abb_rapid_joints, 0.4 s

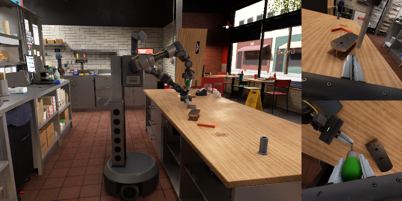R joints 113 -9 -116 73 -66 29 -56, 557 35 1022, 2 3 -100, 76 -65 0, 35. L joints 62 32 -97 75 -8 40 -127, 562 49 856, 0 -97 -23, -100 0 0, 2. Torso joints 736. Base. Camera 177 -1950 1272, 1 98 -19, 100 -1 0
T_ROB_R: MoveAbsJ [113.5,-8.9,-115.8,73.2,-66.0,29.4,-55.9], vmax, fine, tool0;
T_ROB_R: g_MoveTo 34.9;
T_ROB_L: MoveAbsJ [61.9,32.4,-96.7,75.3,-7.8,39.9,-126.6], vmax, fine, tool0;
T_ROB_L: g_MoveTo 1.7;
Set_torso [735.9];
Set_base [0.0,0.0,0.0];

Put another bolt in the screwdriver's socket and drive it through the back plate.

T_ROB_R: MoveAbsJ [112.2,-10.9,-117.5,69.4,-65.8,30.6,-57.6], vmax, fine, tool0;
T_ROB_R: g_MoveTo 0.2;
T_ROB_L: MoveAbsJ [61.9,32.4,-96.7,75.4,-7.8,39.8,-126.6], vmax, fine, tool0;
T_ROB_L: g_MoveTo 0.0;
